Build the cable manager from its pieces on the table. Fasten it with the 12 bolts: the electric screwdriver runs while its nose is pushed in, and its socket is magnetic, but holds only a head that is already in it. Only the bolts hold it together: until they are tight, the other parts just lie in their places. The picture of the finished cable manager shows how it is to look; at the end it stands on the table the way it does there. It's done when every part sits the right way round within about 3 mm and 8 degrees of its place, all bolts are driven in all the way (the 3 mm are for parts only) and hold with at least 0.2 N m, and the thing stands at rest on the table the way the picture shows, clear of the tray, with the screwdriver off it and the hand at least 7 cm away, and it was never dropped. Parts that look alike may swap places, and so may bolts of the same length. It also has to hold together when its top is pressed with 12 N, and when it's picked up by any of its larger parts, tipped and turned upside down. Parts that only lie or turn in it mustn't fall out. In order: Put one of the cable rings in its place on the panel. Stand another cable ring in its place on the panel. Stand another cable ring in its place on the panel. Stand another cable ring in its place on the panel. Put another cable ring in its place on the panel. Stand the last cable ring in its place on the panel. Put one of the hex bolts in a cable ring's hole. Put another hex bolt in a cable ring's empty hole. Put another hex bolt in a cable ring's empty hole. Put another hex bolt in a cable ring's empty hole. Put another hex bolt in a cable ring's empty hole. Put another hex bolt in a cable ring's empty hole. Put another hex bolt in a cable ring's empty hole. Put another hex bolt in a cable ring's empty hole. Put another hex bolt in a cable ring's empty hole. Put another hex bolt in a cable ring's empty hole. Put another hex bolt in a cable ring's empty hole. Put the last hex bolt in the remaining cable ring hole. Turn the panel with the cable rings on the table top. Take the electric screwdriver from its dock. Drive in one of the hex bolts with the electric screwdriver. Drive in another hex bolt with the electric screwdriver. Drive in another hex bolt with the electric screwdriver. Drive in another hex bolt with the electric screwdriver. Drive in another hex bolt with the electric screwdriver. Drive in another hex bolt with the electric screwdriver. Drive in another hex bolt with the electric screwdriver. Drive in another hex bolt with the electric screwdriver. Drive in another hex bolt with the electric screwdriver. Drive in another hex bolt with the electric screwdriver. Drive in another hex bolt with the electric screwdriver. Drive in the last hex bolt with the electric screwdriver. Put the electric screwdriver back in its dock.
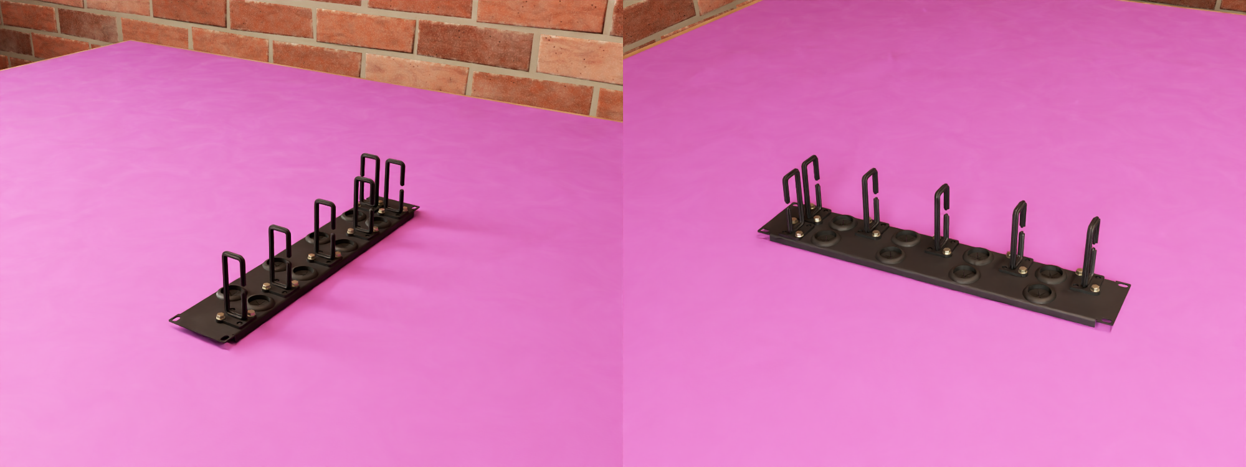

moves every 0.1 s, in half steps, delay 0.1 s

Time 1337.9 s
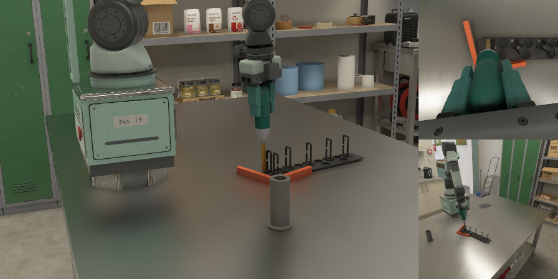C515 R528571576503600507576493565035e495438566

R510506460532500509500
R511508454534500509500
R513510452536500509500e495552375
R512512456531500507500
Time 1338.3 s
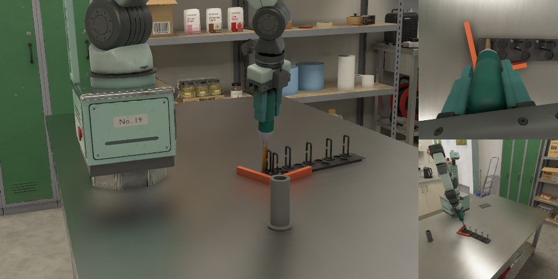C515 R531572568496595532577482562036e494447539

R505506467523500505500
R501490482514500502500
R496464499498502498500
R490436516483502496500
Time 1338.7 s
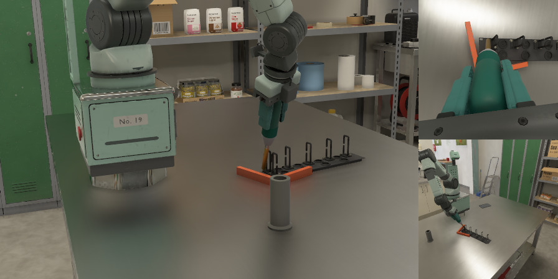C515 R532572562493589546577476558036e491449531

R484418531473500494500
R483412535466500491500
R484418525466500491500
R486434504473498494500
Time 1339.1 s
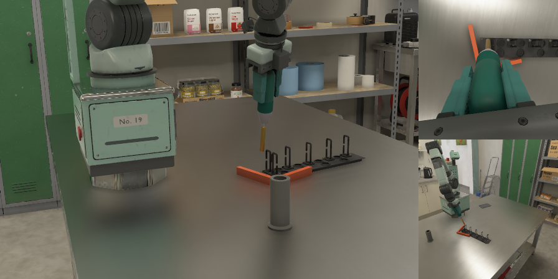C515 R529557567498596528577483562036e482435550

R493454469481498497500
R498470434488496498500
R501482413494496499500
R502484405494496499500
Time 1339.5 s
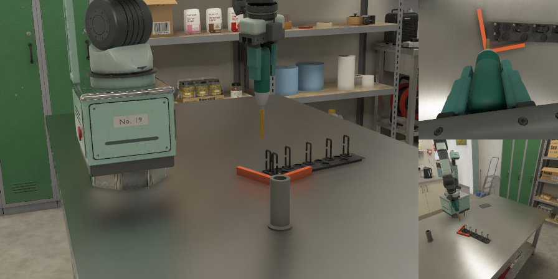C515 R527546559501599512575491566036e471429560

R499486403494494501500
R499488403494494501500e497508466
R502486405494494499500
R506484406494496499500
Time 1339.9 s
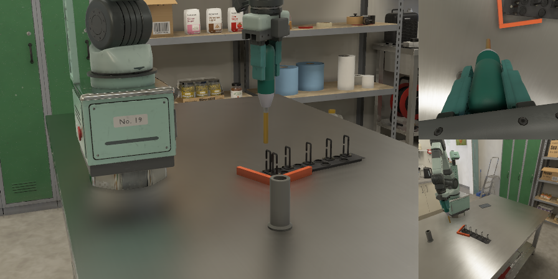C515 R527543538500600509572494569036e470430554

R506484408494496499500
R506488404492494499500
R506490404492494501500
R508490408494496501500
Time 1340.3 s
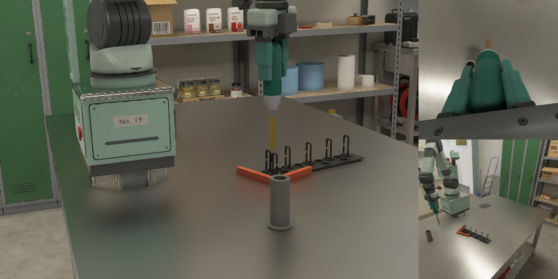C515 R528541518501600503569497572036e472433546

R507498426496496501500
R502508443496498499500
R501514467
R500512488
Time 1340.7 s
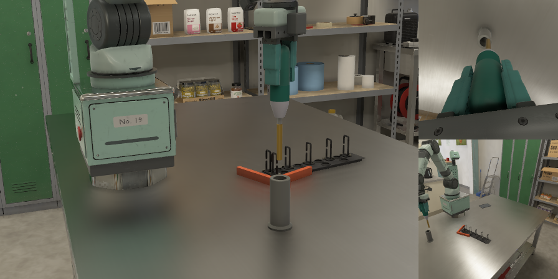C515 R529541504500600501568499573036e474436541

hold
R500500500
hold
hold
hold
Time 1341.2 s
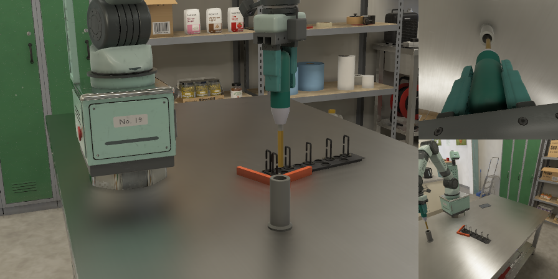C515 R529543502501600500568499573036e475436540

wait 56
R500504500e497504492
R500510500
R498526498
R495544497
R496560499
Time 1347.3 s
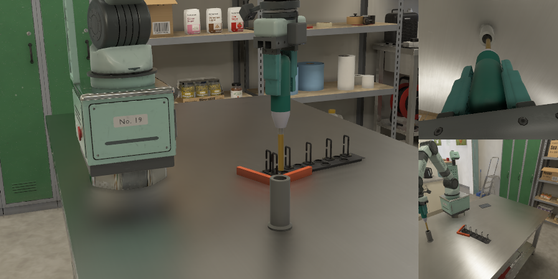C515 R529546502501600500568499573036e475437538

R500566500
R504566499
R504562499
R500550500
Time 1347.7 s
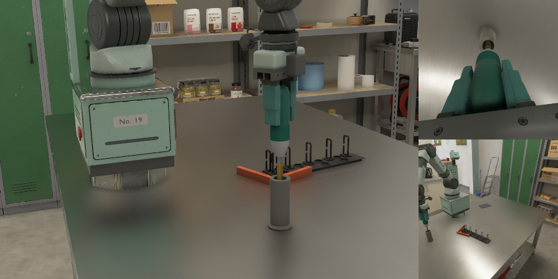C515 R529562502501600500568499573036e482445531

R498536500
R500524500
R500518500
R500514498
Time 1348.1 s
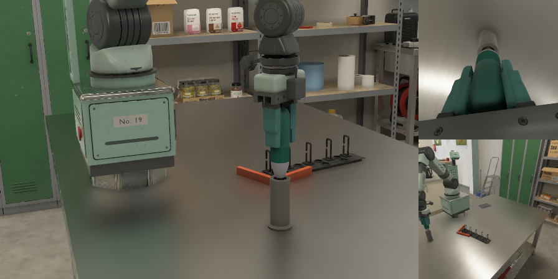C515 R529570502501600500568499573036e485448528

R498508498
hold
hold
hold
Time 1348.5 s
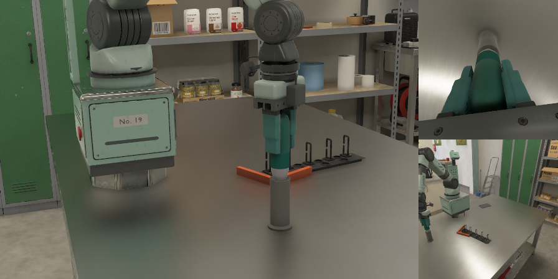C515 R529572501501600501568499573036e485449528

R500498500
hold
hold
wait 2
R500502500500500500522
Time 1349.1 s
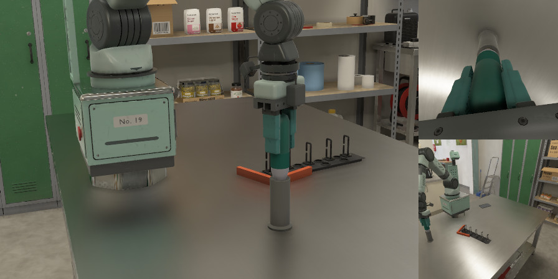C515 R529572502501600500568499573036e486449528

hold
hold
hold
R500500500
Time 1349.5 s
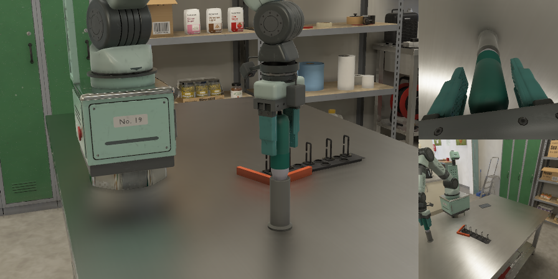C515 R529572501501600500568499573058e486449528

hold
R500498500
R498492500
R498480498
R500462500
R502444500
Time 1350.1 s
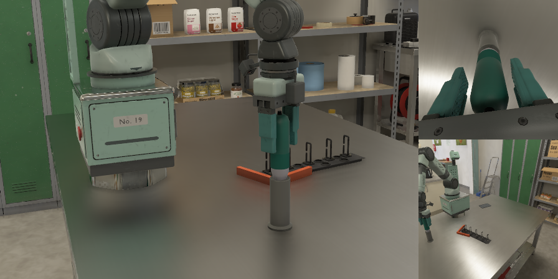C515 R529570501501600500568499573058e485448528

R502428502
R502420502e461468526
R498424500
R496436501
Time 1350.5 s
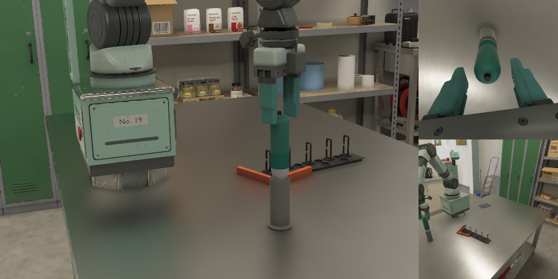C515 R529555502501600500568499573058e478441534

R498454500
R500472500502500500500
hold
R500498500
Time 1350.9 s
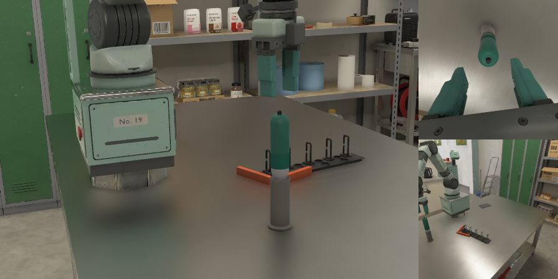C515 R529544502501600501568498573058e474437538

hold
hold
hold
hold
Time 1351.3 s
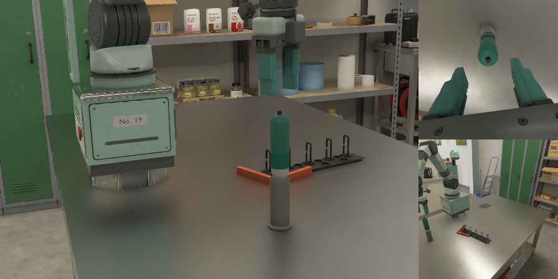C515 R529544502501600501568498573058e474437538

hold
hold
hold
hold
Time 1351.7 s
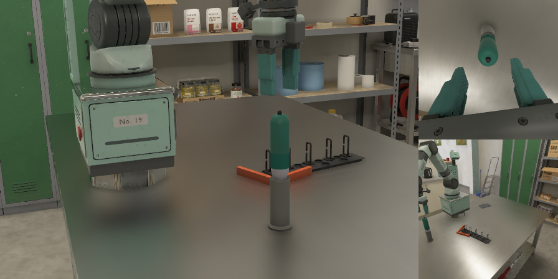C515 R529544502501600501568498573058e474437538

done
